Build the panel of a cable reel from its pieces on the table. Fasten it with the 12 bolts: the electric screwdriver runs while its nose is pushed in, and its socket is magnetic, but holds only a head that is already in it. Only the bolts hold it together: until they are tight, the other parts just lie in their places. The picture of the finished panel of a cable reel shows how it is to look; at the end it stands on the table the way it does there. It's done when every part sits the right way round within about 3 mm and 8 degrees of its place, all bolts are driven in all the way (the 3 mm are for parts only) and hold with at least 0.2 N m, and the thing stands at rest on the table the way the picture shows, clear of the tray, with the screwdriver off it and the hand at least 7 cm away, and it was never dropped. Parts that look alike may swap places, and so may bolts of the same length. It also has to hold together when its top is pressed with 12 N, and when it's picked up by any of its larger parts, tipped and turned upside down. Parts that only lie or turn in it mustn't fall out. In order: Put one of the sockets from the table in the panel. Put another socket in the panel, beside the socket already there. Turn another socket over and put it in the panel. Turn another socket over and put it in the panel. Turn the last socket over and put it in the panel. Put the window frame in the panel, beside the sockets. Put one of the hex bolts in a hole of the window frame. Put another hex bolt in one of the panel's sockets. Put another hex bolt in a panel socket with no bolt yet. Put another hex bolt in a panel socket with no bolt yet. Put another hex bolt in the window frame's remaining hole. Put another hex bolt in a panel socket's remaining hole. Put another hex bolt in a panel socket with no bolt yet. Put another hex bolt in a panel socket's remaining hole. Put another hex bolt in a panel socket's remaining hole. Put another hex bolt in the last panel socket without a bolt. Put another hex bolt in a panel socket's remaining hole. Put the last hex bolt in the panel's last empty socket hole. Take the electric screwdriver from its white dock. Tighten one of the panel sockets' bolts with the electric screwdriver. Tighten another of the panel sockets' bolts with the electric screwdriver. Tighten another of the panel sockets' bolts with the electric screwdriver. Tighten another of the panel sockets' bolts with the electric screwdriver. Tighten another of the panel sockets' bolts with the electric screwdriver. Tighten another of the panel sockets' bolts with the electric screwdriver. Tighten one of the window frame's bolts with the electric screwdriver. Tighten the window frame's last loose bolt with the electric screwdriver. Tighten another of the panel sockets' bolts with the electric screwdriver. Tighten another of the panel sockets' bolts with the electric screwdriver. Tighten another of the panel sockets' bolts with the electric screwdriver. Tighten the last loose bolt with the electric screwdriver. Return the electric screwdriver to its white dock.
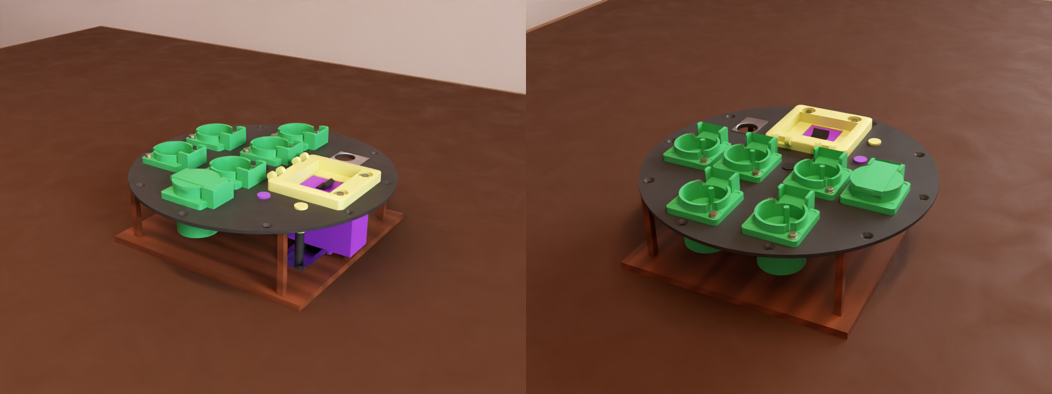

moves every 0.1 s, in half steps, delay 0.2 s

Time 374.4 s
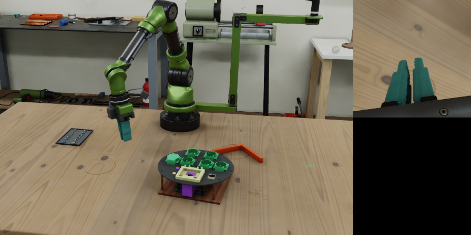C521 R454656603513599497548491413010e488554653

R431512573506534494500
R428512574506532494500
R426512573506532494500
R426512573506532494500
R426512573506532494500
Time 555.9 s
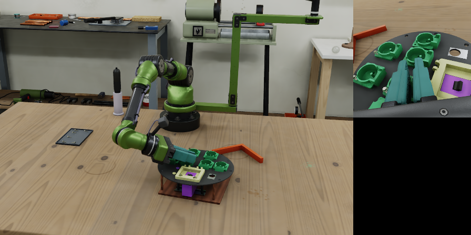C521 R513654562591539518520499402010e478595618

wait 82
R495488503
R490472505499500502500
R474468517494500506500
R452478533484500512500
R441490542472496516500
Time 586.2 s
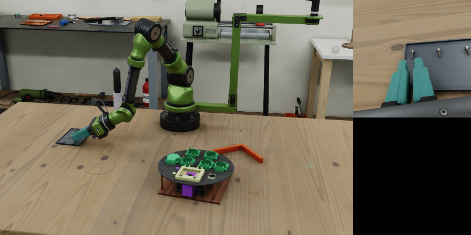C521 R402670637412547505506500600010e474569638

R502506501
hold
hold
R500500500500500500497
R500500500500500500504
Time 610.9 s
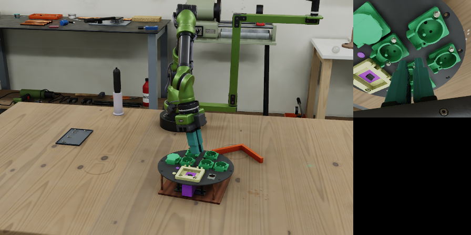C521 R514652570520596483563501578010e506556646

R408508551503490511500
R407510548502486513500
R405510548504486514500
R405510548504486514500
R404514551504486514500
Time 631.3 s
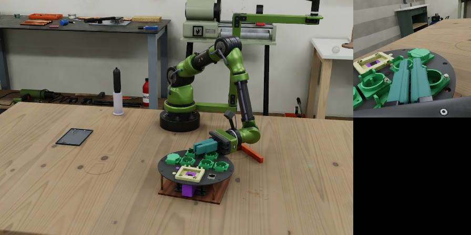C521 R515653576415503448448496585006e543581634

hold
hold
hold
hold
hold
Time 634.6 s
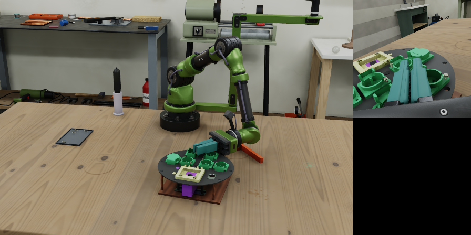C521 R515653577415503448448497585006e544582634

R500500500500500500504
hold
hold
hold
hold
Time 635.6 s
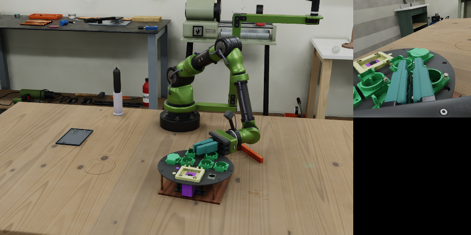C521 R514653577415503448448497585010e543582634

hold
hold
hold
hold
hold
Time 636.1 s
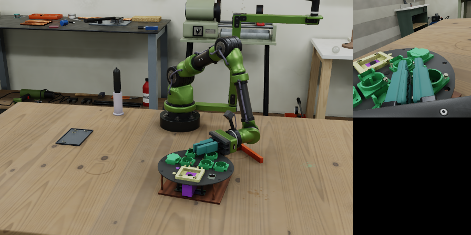C521 R514653577415503448448497585010e543582634

hold
hold
hold
hold
hold
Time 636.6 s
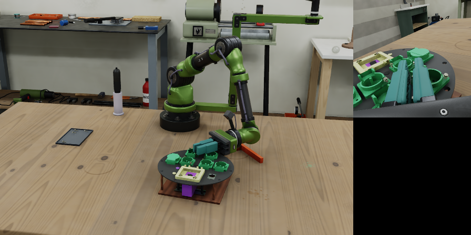C521 R514653577415503448448497585010e543582634

hold
hold
hold
hold
hold
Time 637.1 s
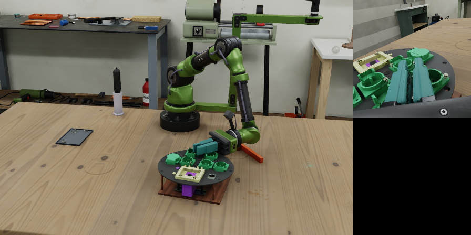C521 R514653577415503448448497585010e543582634

hold
hold
hold
hold
hold
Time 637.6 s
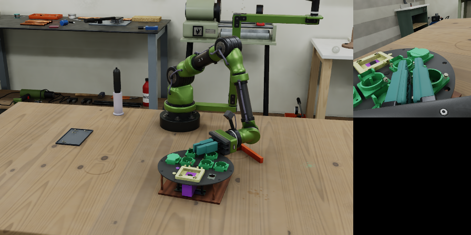C521 R514653577415503448448497585010e543582634

hold
hold
hold
hold
hold
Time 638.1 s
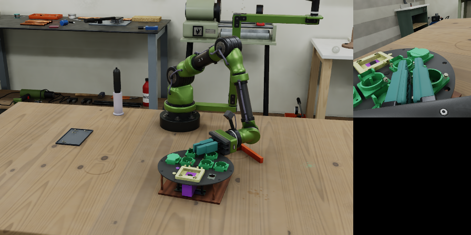C521 R515653577415503448448497585010e543582634

hold
hold
hold
hold
hold
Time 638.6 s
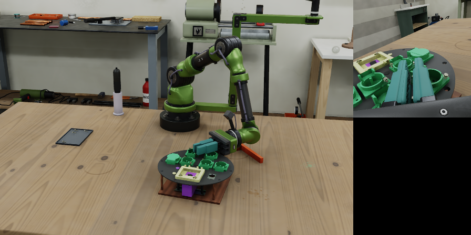C521 R515653577415503448448497585010e543582634

hold
hold
hold
hold
hold
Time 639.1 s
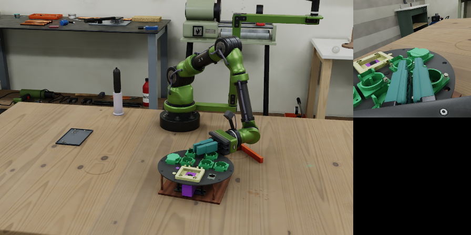C521 R515653577415503448448497585010e543582634

hold
hold
hold
hold
hold
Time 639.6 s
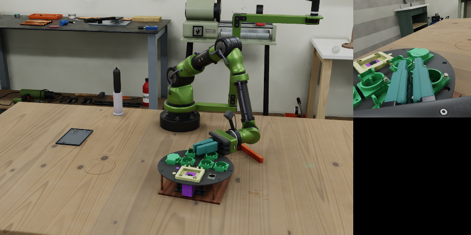C521 R515653577415503448448497585010e543582634

hold
hold
hold
hold
hold
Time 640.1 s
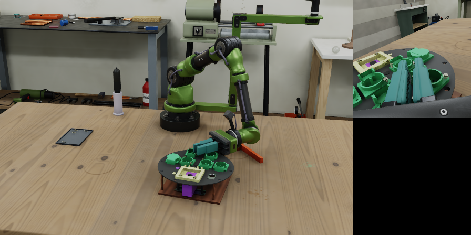C521 R515653577415503448448497585010e543582634

hold
hold
hold
hold
hold
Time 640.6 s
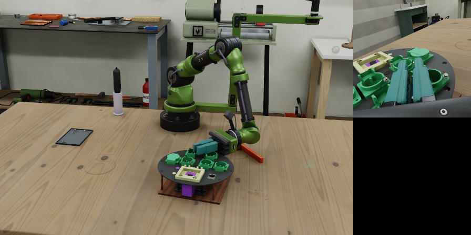C521 R515653577415503448448497585010e543582634

hold
hold
hold
hold
hold
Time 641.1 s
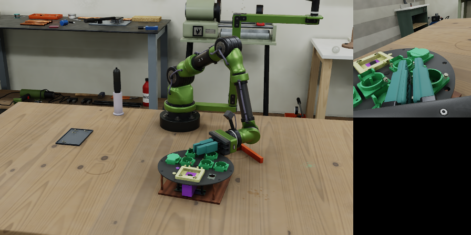C521 R515653577415503448448497585010e543582634

hold
hold
hold
hold
hold
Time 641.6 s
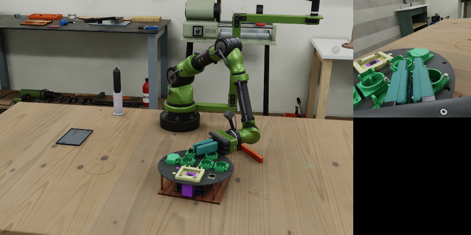C521 R515653577415503448448497585010e543582634

hold
hold
hold
hold
hold
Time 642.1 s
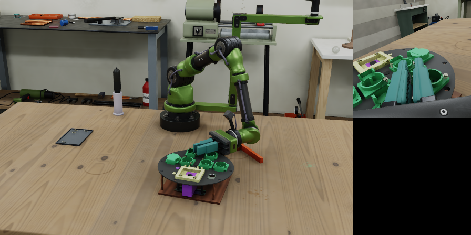C521 R515653577415503448448497585010e543582634

hold
hold
hold
hold
hold
hold
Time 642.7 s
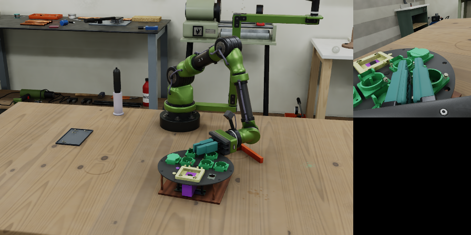C521 R515653577415503448448497585010e543582634

hold
hold
hold
hold
hold
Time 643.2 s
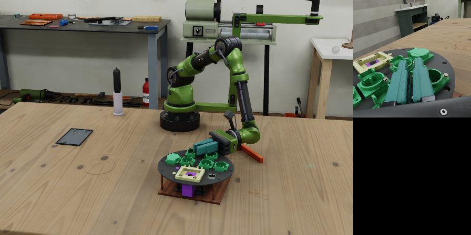C521 R515653577415503448448497585010e543582634

hold
hold
hold
hold
hold
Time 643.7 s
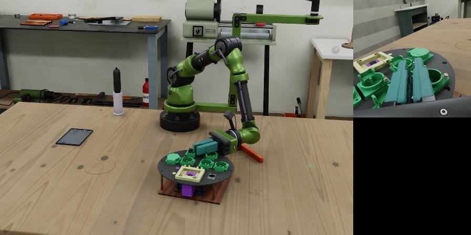C521 R515653577415503448448497585010e543582634

hold
hold
hold
hold
hold
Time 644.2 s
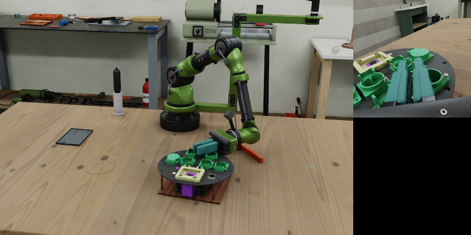C521 R515653577415503448448497585010e543582634

hold
hold
hold
hold
hold
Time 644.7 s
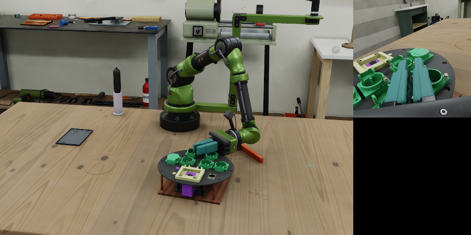C521 R515653577415503448448497585010e543582634

hold
hold
hold
R500494500
R500478500
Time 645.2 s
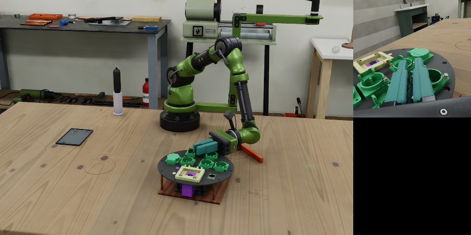C521 R515653577415503448448497585010e543582634

R496462501
R484452505493504496500
R468452509485510489500
R446468512475514480500
R433486512464516474500e465472504
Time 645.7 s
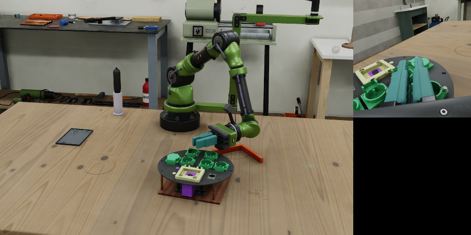C521 R513646577414503449449499586010e541576637

R435496507459514470500
R444502499457512470500
R448504492455512469500
R449504488455510471500
R451504482455510471500
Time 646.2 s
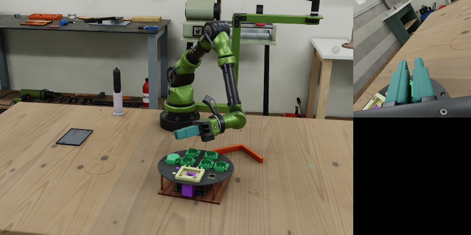C521 R497642579410510458464538585010e533569638

R452504479455508471500
R453504477454508473500
R452504474454508473500
R450504472454508473500
R448504471454510473500
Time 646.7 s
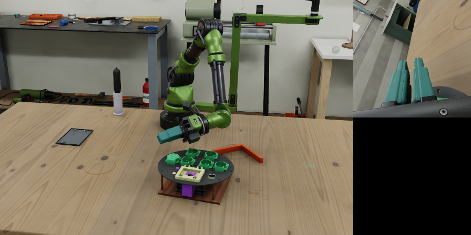C521 R484643574410517460487577562010e527567637

R449506469454510473500
R449506469454508473500
R448508471454508473500
R448508473455510471500
R447506477455510471500
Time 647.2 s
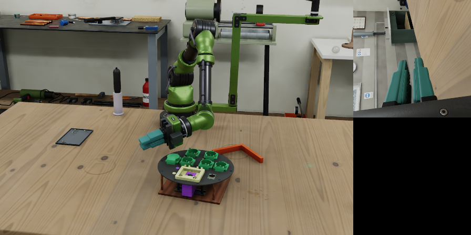C521 R470645566412523459514596523010e521568634

R448504479455510471500
R450502484455510469500
R451502491457512470500
R450504493458514468500
R452506493458514468500
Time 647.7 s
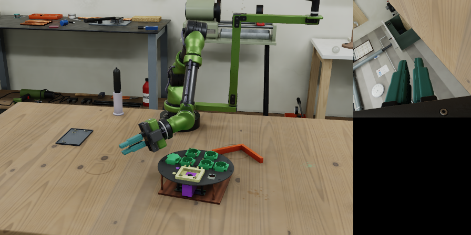C521 R456646560415529457540589480010e514568632

R453504496458514468500
R454506498460514468500
R456506501460516466500
R457506503460518466500
R456506507460518466500
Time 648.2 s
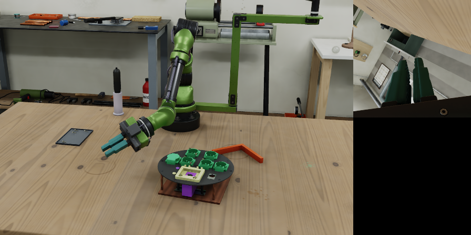C521 R442648558419537455558559444010e506567632

R457506510460518466500
R459506510463520465500
R461506511465522464500
R460504513465522466500
R462504513465522466500
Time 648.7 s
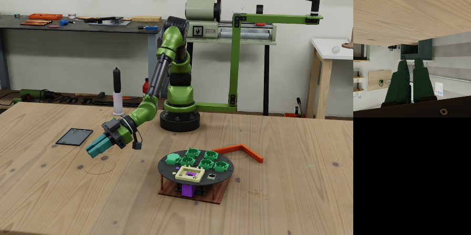C521 R431649560424546454558514419010e498565634

R464506516465524464500
R462506520465524464500
R464508522467524464500
R465508525469526465500
R467506525469528465500
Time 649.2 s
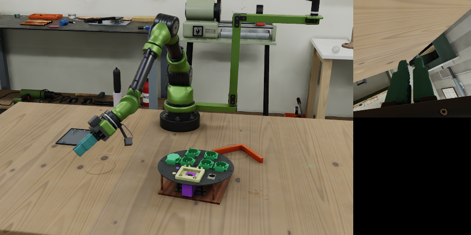C521 R420651564431555453536469412010e489564637

R468504528470528463500
R471504531470528463500
R473504533472528464500
R474506536472530464500
R476508536472530464500
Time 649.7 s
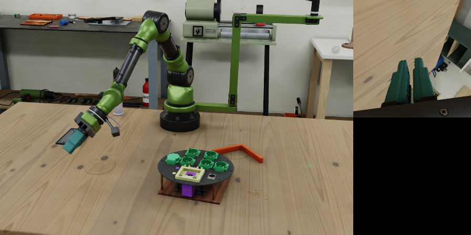C521 R411652572439564453497439421010e479562644

R478506537474530464500
R479504540475532465500
R482506543475532465500
R482508545476532463500
R484506545476534463500
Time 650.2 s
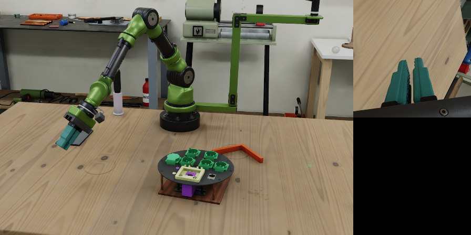C521 R405654582449571452454430445010e471560653

R487504548477534466500
R490504551479536466500
R491506554479538466500
R493506554481540467500
R494506559485540468500
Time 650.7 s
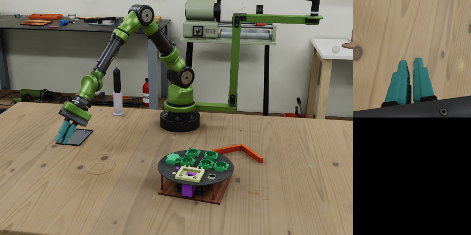C521 R401655595458576451420443481010e467558661

R500506559487540467500
R503508562489540467500
R511506564492542466500
R516506564494542467500
R520508563496542467500
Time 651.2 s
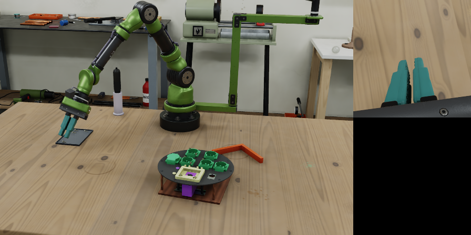C521 R400657611464582455407471521010e471556662

R521508561498544468500
R522506562500544468500
R522506562501544469500
R522506557503544470500
R520508555505546470500
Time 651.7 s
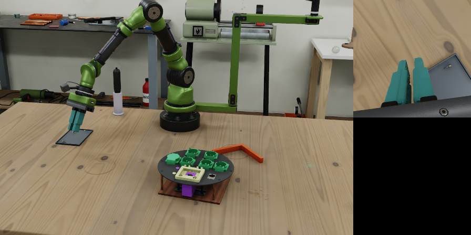C521 R405658628474590464419499558010e476554661

R520508555507548473500
R519508554508548473500
R515508551512548476500
R510508549515548480500
R503510549516548482500
